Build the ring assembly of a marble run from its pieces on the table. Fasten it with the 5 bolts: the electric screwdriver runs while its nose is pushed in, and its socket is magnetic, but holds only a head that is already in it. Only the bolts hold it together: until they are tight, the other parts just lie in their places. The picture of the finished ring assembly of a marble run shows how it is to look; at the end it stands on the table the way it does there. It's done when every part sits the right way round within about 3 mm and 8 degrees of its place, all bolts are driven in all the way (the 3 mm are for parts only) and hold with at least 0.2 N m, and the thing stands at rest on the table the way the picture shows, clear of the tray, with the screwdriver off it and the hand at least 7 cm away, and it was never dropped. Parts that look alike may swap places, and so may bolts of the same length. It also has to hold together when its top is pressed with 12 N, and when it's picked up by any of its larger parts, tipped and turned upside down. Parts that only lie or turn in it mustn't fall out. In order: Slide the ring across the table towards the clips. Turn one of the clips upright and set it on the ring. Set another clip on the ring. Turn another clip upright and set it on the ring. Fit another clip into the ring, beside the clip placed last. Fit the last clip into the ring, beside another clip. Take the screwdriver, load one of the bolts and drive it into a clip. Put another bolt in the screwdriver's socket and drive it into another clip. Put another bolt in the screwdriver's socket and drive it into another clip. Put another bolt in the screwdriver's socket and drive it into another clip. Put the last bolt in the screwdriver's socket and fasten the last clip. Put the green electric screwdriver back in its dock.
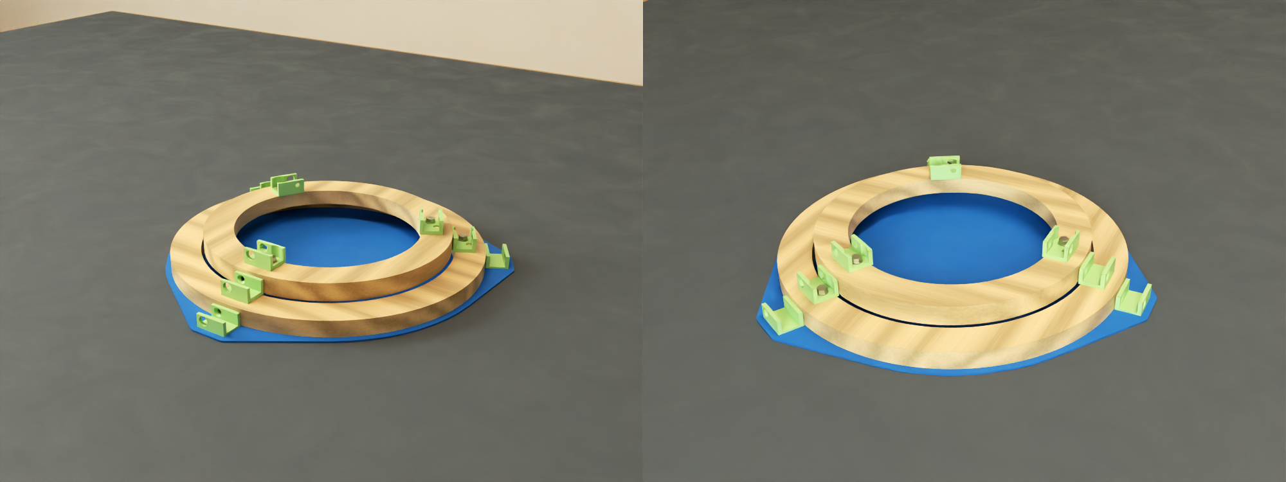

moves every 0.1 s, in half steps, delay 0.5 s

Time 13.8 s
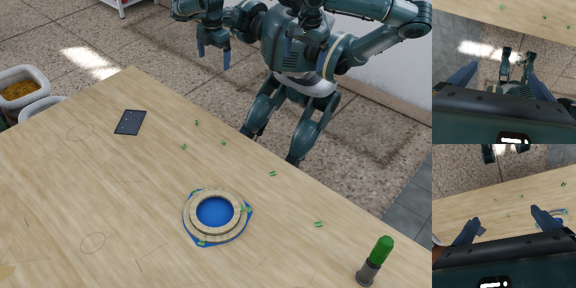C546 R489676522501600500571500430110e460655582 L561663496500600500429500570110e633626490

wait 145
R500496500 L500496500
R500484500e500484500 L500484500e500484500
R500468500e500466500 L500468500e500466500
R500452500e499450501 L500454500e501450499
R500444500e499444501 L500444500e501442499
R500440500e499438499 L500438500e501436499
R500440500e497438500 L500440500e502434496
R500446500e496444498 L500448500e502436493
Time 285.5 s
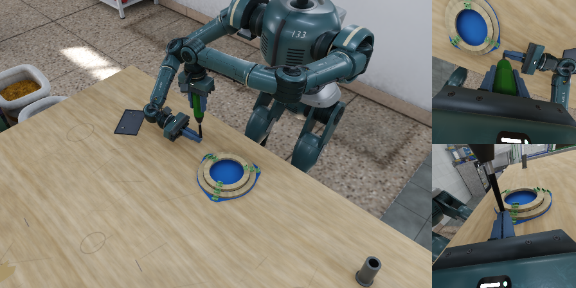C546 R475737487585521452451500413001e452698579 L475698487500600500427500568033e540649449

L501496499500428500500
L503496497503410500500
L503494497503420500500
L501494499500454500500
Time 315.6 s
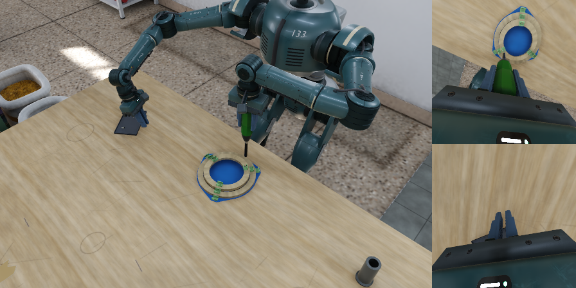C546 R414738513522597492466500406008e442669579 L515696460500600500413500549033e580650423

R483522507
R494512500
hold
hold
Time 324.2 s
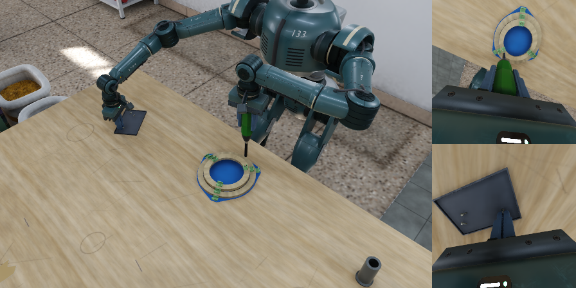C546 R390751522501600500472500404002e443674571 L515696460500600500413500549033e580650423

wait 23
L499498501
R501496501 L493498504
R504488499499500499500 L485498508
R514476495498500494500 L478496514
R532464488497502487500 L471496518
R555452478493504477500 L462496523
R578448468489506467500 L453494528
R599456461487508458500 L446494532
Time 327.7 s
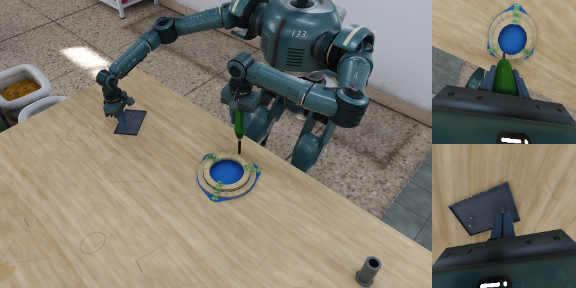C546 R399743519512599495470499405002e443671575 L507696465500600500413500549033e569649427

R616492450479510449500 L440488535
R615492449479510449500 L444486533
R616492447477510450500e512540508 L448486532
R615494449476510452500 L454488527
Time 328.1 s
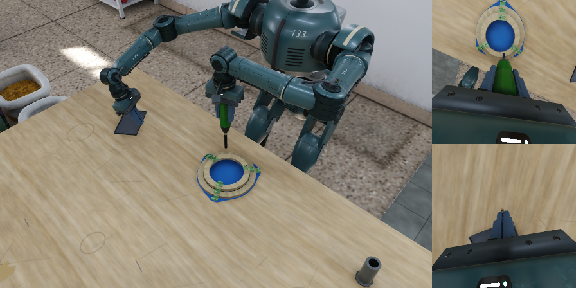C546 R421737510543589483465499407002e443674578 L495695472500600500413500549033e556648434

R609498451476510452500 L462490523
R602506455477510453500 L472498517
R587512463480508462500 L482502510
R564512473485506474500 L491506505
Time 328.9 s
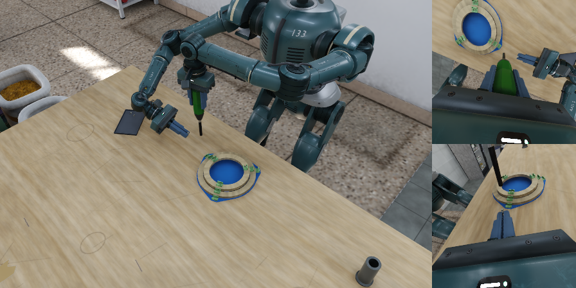C546 R467735490583533455452500412002e450694580 L475692484500600500413500549033e541646449

hold
hold
hold
hold
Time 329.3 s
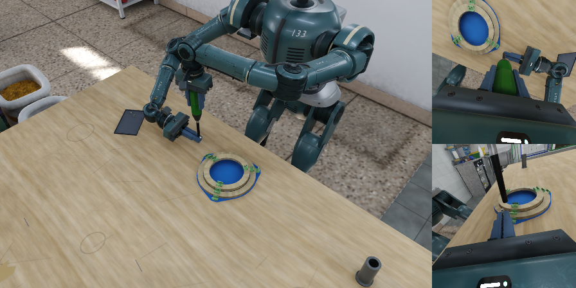C546 R475737486585521451450500413002e452698579 L474694484500600500413500549033e540647450

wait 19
L500498503
L501502504
L504504507
L504506507
L504506507
L504506507
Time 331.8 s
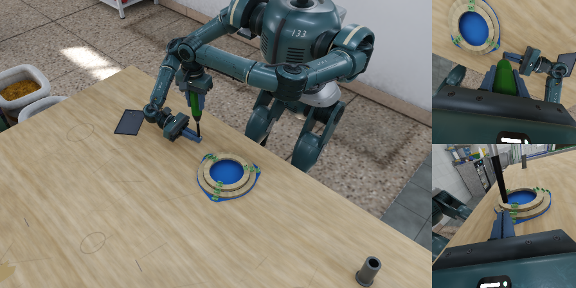C546 R475737486585521451450500413002e452698579 L474694484500600500413500549033e540647449

R500498500 L504506504
L503506503
L500504500
L500502500
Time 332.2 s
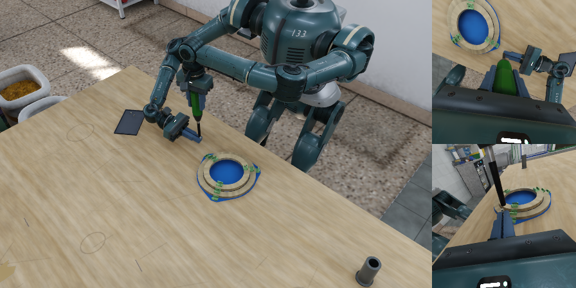C546 R475737487585521451450500413002e452698579 L475696486500600500413500549033e540648449

L500502500
L501502501
L500504500
R500498500 L500498500
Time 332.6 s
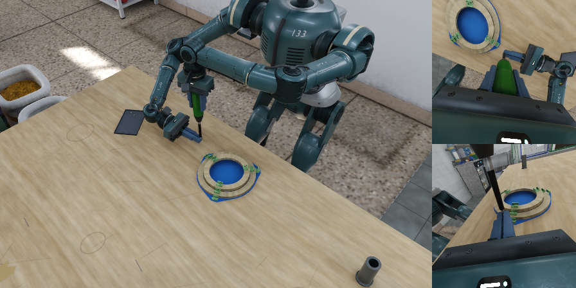C546 R475737486585521451450500413002e452697579 L475698486500600500413500549033e540649449

hold
hold
hold
hold
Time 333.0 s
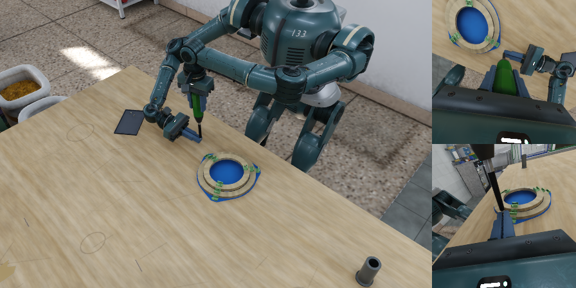C546 R475737487585522452450500413002e452697579 L475698486500600500413500549033e540649449

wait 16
L501498501500492500500
L503498500500478500500
L504498502500464500500
L501496501501456499500
L500498503500452497500
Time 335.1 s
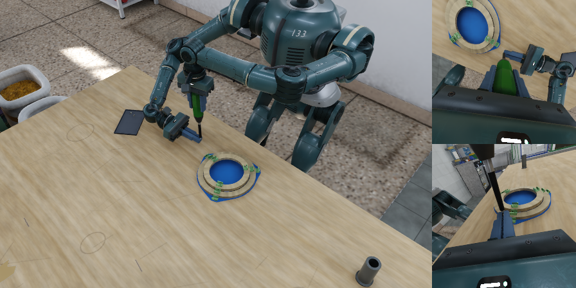C546 R475737487585521451450500413002e452697579 L475698486500600500413500549033e540649449

L499498501501448499500
L501498499501450499500
L503498497501454499500
L503498497500478500500
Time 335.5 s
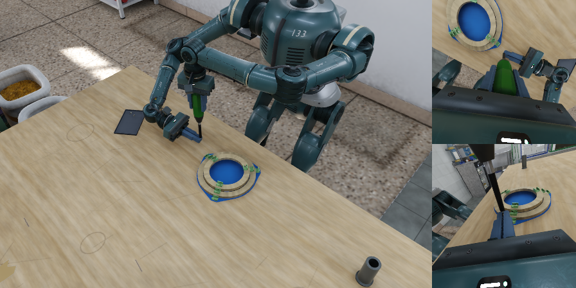C546 R475736487585521452451500413002e452697579 L475698487499600500405499532033e540648449

L503498500500518500500
L501498501499556499500
L499498501499582499500
L497498503500596497500
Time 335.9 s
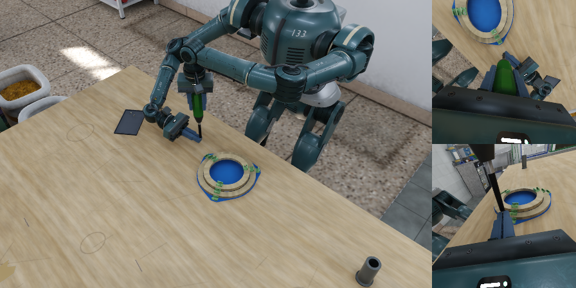C546 R475737487585521452450500413001e452697579 L475698487500600500400500497033e540648449

L499498501501598499500
L499498501500596500500
L500498503500592500500
L498498504500574500500
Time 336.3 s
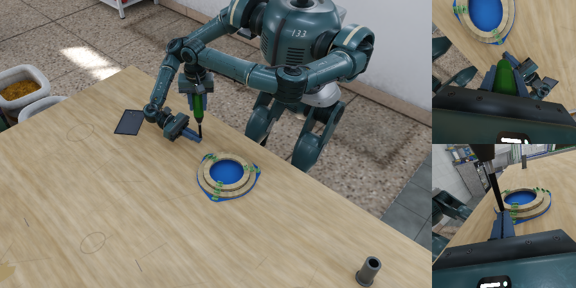C546 R475737486585521451450500413001e452697579 L475698487500600500401500517033e540649449

L500498503500550500500
L500498500501506499500
L501496499503456500500
L501496499500422500500
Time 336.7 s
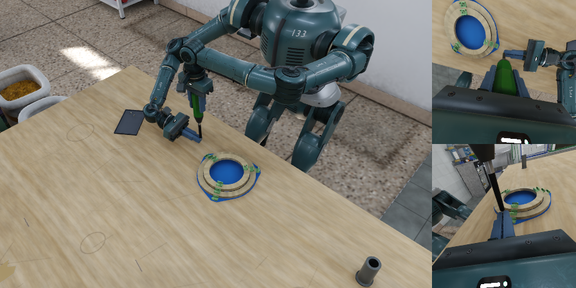C546 R475737487585521451450500413001e452697579 L475698486500600500435500576033e540650450

L503494500500410500500
L503494500500426500500
L501496499500462500500
R500502500 L500496500
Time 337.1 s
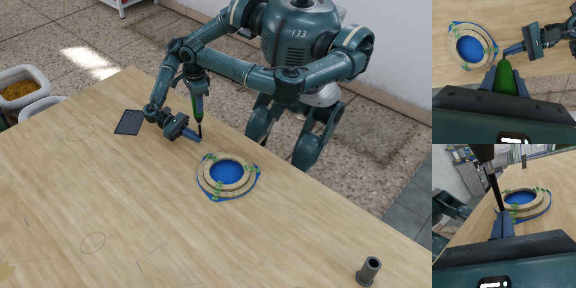C546 R475737487585521451450500413001e452697579 L475698486500600500453500588033e540650450

hold
hold
hold
R500502500501500501514
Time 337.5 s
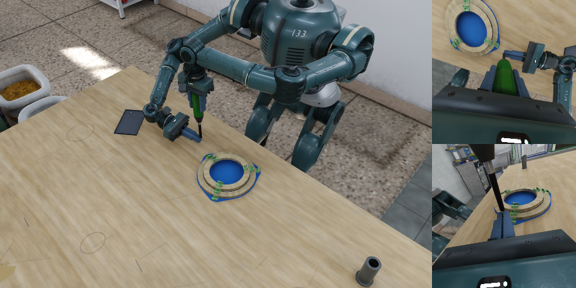C546 R475736487585521452450500413001e452697579 L475698487500600499414500551033e540649449

R500502500501500501510
hold
hold
hold
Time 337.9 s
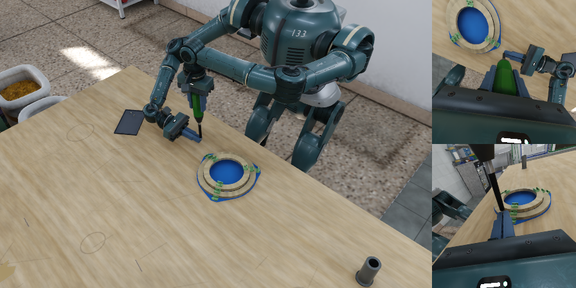C546 R475736487585521451450500413001e452697579 L475698487500600499413500549033e540649449

L500496500
L500492500
L500486500
L500482500
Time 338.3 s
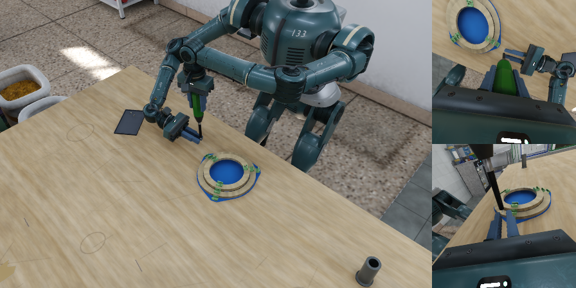C546 R475737486585522452450500413011e452697579 L475698487500600500413500549033e540649450

L500482500
L500484500
L500486500
L501488501
hold
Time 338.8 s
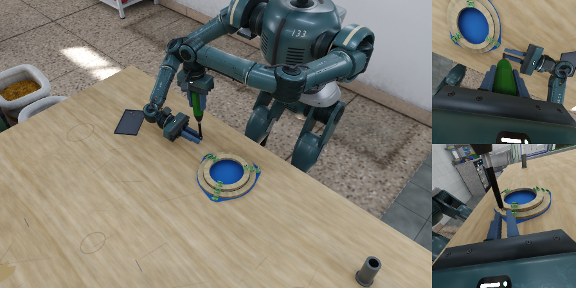C546 R475737486585522452450500413011e452697579 L475696487500600500413500549033e540648450

hold
hold
hold
hold
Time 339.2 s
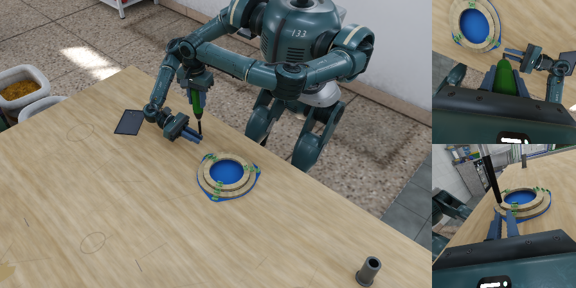C546 R475737486585522452450500413011e452697579 L475693487500600500413501549033e540647450

hold
hold
hold
hold
hold
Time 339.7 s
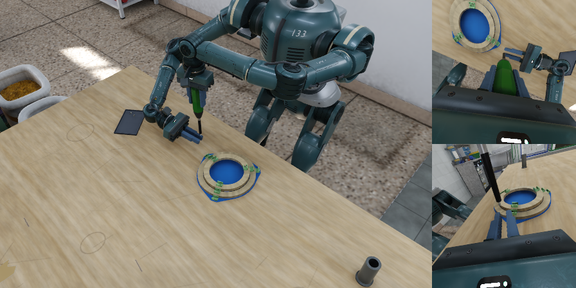C546 R475737486585522452450500413011e452697579 L475693487500600500413501549033e540646450

hold
hold
hold
hold
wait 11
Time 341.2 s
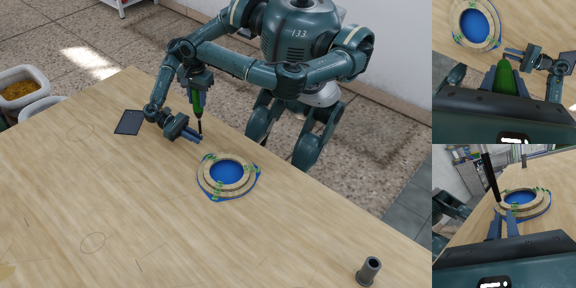C546 R475737486585522452450500413011e452697579 L475693487500600500413500549033e540646450

hold
hold
hold
hold
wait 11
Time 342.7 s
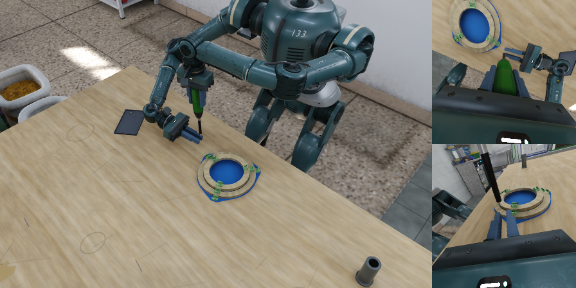C546 R475737486585522452450500413011e452697579 L475693487500600500413500549033e540646450

hold
hold
hold
hold
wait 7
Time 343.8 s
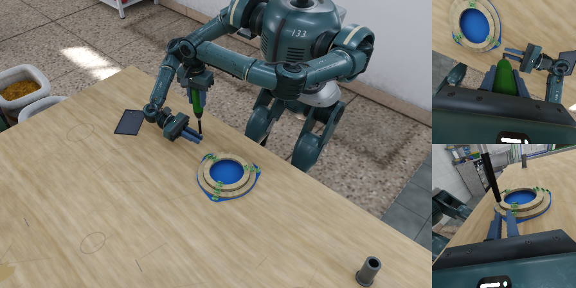C546 R475737486585522452450500413011e452697579 L475693487500600500413500549033e540646450

hold
hold
hold
hold
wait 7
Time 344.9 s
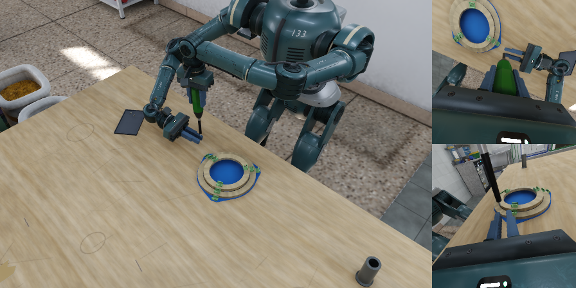C546 R475737486585522452450500413011e452697579 L475693487500600500413500549033e540646450

hold
hold
hold
hold
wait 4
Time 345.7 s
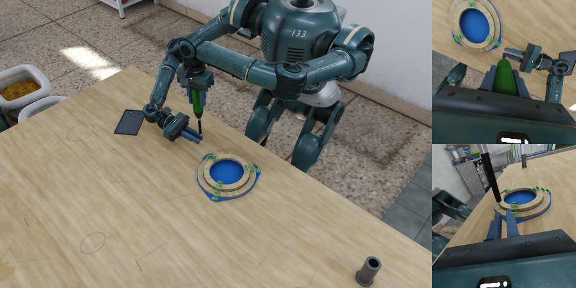C546 R475737486585522452450500413011e452697579 L475693487500600500413500549033e540646450

L502496496
L505496490501500501500
L513498475501500504500
L524500460500500506500
R502498496501500501500 L533504441499500508500
R505496488501500504503 L540508430498500510500
R507492472505500509500 L544514420499500511500
R510488454509500516494 L549516414499500511500
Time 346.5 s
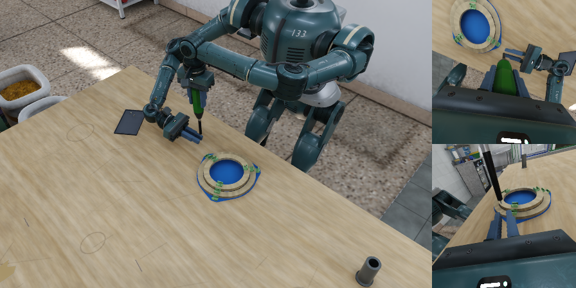C546 R475737487585522452450500413011e452697579 L476693484499600500413499549033e542647448

R512488438511500522500 L551518410499500511500
R516492427515500526500 L549516408499500511500
R517500423517502528500 L551518410498500510500
R516508422515502529500 L548516415498500510500
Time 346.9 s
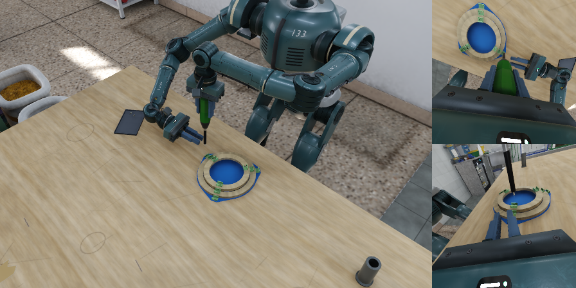C546 R475736484584525452450500413014e451697577 L484695470492600499413493549033e554649435

R514516429514500528500 L541514432499500508500
R510520435514500525500 L530514449500500506500
R509522452510502518500 L516512473498500504500
R506522468506502513500 L505510488
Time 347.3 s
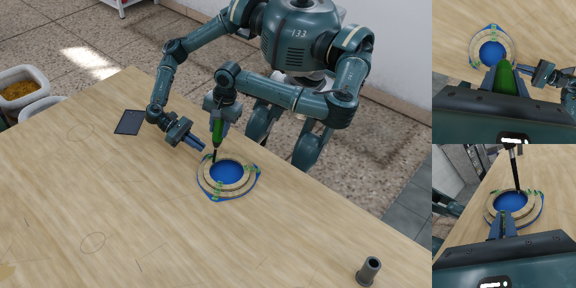C546 R478735469578544456450500413007e450691565 L494699451483599498414486550033e573653425

R504520483504500507500 L500506497
R499514493
R500508500 L500498500501500501500
hold
